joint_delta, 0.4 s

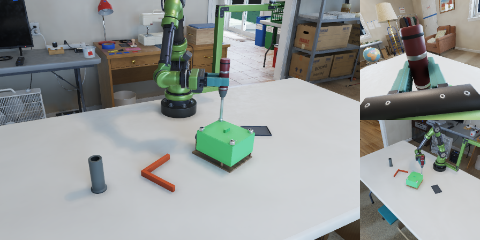R joints 33 15 -3 134 50 114 -7, 351 11 259, 54 84 2, 84 -54 0, 34. Camera 1163 -548 581, -81 39 -44, 43 90 1

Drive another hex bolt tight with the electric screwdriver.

R500504500502498497496466
